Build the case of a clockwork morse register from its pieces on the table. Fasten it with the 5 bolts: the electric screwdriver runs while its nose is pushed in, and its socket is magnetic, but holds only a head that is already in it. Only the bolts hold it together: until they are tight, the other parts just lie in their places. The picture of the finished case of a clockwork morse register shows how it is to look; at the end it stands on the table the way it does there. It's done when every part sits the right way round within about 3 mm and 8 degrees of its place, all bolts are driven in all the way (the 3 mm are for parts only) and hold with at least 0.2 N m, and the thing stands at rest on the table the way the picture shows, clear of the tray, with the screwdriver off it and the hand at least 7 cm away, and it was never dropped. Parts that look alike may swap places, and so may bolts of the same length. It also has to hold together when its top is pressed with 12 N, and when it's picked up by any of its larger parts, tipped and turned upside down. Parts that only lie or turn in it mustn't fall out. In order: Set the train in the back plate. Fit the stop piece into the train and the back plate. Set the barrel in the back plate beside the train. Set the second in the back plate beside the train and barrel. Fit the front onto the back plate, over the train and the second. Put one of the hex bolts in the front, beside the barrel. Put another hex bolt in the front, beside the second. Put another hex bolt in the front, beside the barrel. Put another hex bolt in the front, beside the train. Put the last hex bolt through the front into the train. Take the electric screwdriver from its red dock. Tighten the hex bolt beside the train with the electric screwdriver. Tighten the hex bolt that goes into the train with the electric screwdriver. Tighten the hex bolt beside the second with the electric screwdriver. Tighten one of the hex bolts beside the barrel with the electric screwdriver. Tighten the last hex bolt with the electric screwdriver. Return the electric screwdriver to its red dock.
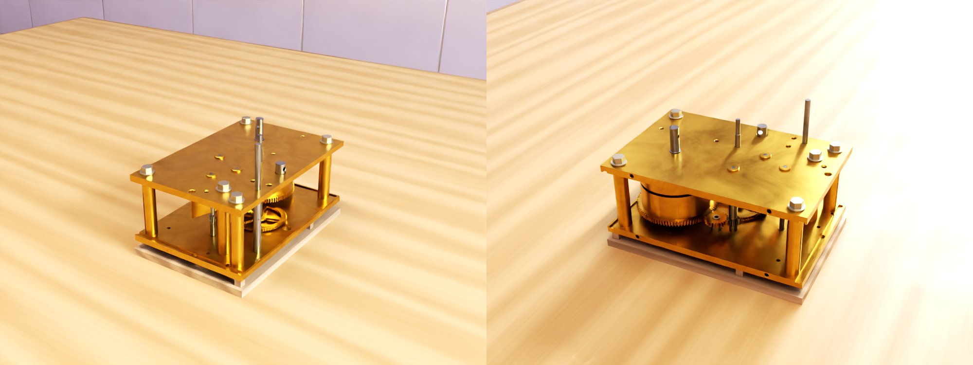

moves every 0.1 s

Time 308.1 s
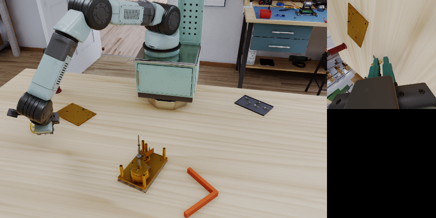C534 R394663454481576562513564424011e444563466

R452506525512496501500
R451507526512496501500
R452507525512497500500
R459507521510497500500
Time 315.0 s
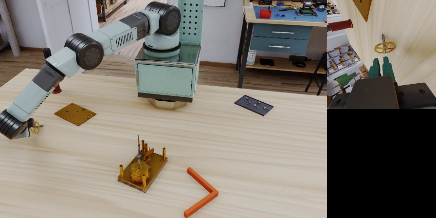C534 R366674469476559577517580443011e433599471

R503513505
R503509506
R503506505
R502503503
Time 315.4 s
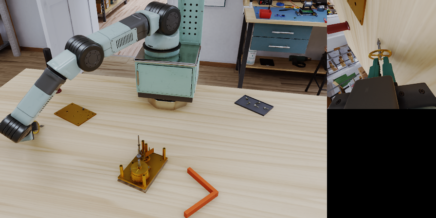C534 R367678471476559577517580443011e433599471

hold
hold
R500500500500500500489
hold
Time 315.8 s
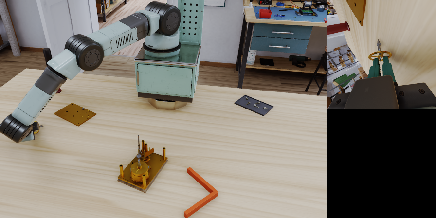C534 R367678471476559577517580443009e433599471

hold
hold
R500500499
R500498500
R500494500
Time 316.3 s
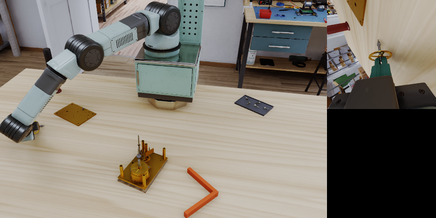C534 R367678471476559577517580443004e433599471

R499488500
R500484500
R500486500
R500491500
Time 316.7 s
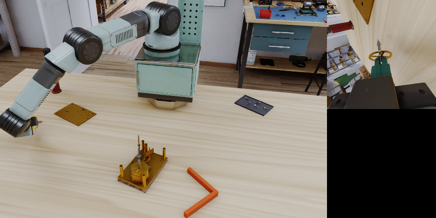C534 R367672471475560577517580443004e433592471

R500495500
hold
hold
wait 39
R501500500
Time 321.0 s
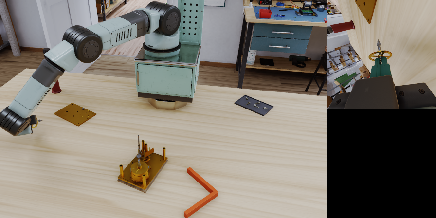C534 R367671471476559577517580443004e433591471

R504499498500501501500
R510497495499503503500
R523493490496506506500
R535489485494509509500
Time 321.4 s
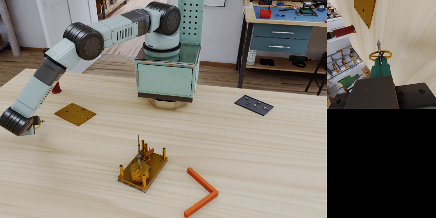C534 R373670469476560576510580440004e435586468

R543487482494512511500
R547486481494514512500
R547486481493514512500
R547486481493514512500
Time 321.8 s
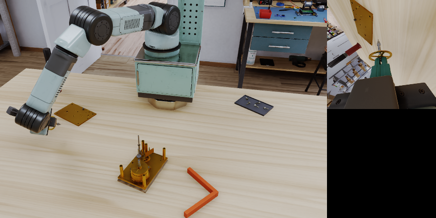C534 R392664461479564574484572433004e446572462

R547486481494515512500
R546486482494515512500
R547486481494515512500
R548487479494515512500
